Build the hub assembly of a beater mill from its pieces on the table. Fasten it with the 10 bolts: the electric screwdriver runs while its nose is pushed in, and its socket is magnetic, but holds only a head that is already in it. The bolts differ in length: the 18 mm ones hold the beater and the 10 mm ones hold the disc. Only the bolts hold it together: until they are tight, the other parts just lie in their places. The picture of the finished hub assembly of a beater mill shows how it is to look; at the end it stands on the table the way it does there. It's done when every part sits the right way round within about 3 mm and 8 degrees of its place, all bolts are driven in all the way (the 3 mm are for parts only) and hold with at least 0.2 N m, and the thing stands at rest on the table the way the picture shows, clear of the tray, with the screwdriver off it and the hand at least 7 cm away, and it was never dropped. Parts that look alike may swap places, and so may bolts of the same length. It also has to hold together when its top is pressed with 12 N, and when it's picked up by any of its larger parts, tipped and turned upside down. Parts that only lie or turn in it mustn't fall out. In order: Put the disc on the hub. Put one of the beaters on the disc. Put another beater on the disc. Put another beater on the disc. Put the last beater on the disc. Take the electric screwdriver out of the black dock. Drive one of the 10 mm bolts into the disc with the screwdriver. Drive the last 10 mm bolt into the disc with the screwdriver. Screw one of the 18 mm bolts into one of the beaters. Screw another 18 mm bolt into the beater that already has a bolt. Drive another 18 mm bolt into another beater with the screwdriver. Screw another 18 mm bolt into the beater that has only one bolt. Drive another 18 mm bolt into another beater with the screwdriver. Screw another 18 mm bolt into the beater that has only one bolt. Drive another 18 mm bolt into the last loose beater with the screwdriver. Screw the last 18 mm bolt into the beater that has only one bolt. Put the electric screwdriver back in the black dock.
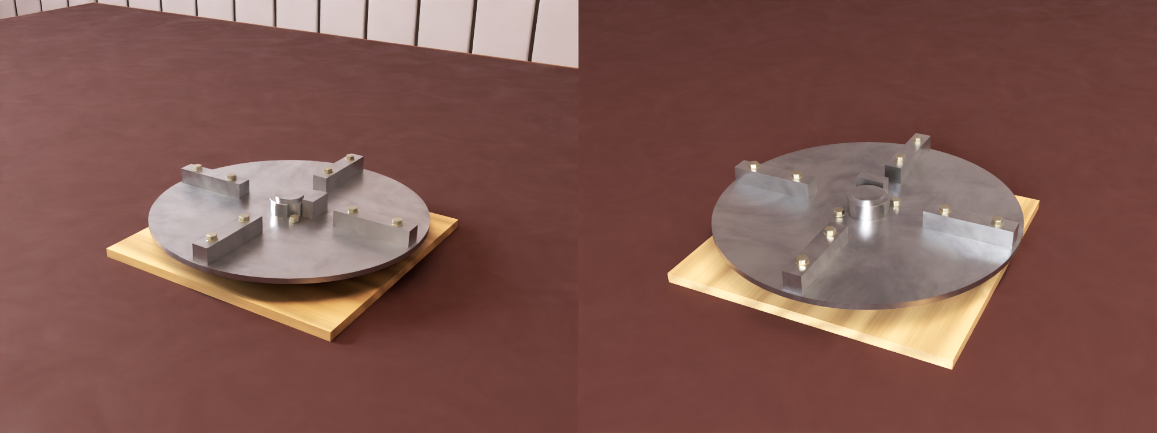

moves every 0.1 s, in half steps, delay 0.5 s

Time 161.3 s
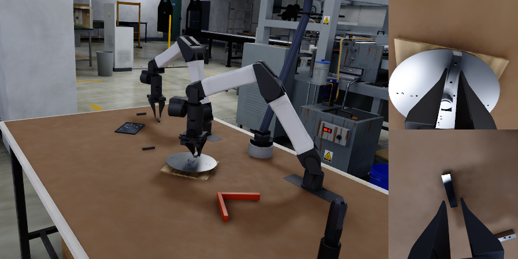C519 R464631682504600501404504473022 L510629562496600502594504466019

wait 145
R504508502499498497504
R502512501498498499500
R501516503497500501500
R501518503497500501500
R503520504
R503520504
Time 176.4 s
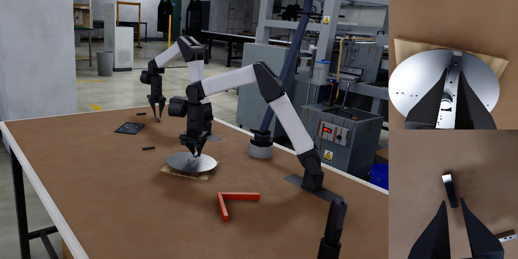C519 R464631682504600501404504473026 L510629562496600502594504466019

R503518504
R502514501
hold
hold
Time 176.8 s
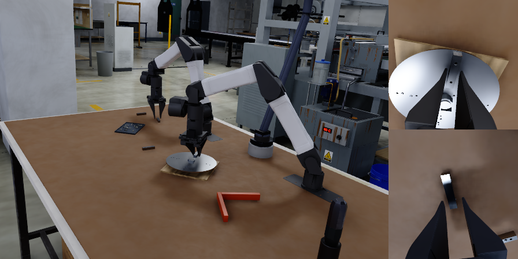C519 R464633683503600500404503472026 L510629562496600502594504466019

R504508497498498499474
hold
hold
R503508499
